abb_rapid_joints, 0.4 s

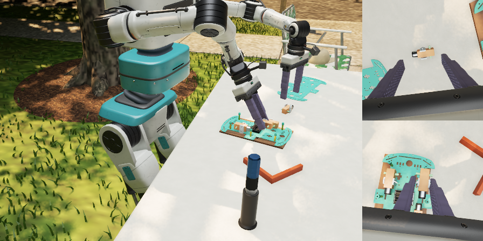R joints 102 -5 -125 101 -117 65 120, 463 34 69, 51 -3 -86, -4 -100 1, 32. L joints 74 54 -80 93 -100 87 20, 486 309 87, 0 0 -100, -31 -95 0, 84. Torso joints 352. Base. Camera 742 -1046 658, -44 77 -47, 87 49 -1
T_ROB_R: MoveAbsJ [102.1,-4.9,-124.8,101.1,-116.6,64.8,119.8], vmax, fine, tool0;
T_ROB_R: g_MoveTo 31.6;
T_ROB_L: MoveAbsJ [73.8,54.1,-80.5,93.4,-99.6,86.7,20.4], vmax, fine, tool0;
T_ROB_L: g_MoveTo 84.4;
Set_torso [352.1];
Set_base [0.0,0.0,0.0];

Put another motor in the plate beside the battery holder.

T_ROB_R: MoveAbsJ [100.5,-3.3,-125.9,99.9,-116.4,60.5,118.4], vmax, fine, tool0;
T_ROB_R: g_MoveTo 0.4;
T_ROB_L: MoveAbsJ [74.3,54.2,-81.3,93.3,-99.3,86.3,20.4], vmax, fine, tool0;
Set_base [-0.1,0.1,0.0];
